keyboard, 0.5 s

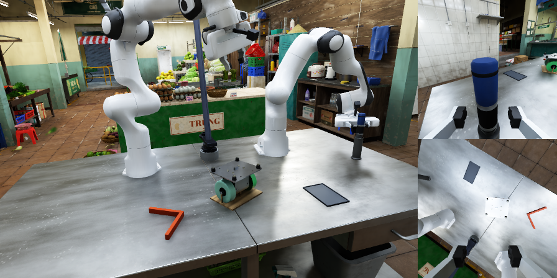R 82 31 879, 26 96 6, -68 23 -70, 56. L 727 374 1262, -26 0 -97, -96 5 26, 56. Camera 541, -1 31 95, 100 5 0

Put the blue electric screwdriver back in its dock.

L> d15 r1 w53
